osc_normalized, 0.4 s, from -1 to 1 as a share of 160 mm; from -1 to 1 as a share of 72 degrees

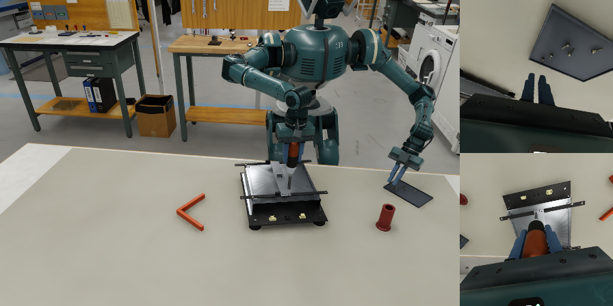R 569 -238 239, -1 0 -100, 0 -100 0, 34. L 496 193 50, 28 -48 -83, 80 60 -8, 10. Base. Camera 1438 -528 822, -84 9 -53, 11 99 -2

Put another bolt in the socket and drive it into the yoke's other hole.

[0.000, 0.000, 0.000, 0.000, 0.000, 0.000, 1.00, -0.008, 0.026, -0.067, 0.034, -0.031, -0.040, 0.82, 0.000, 0.000, 0.000]
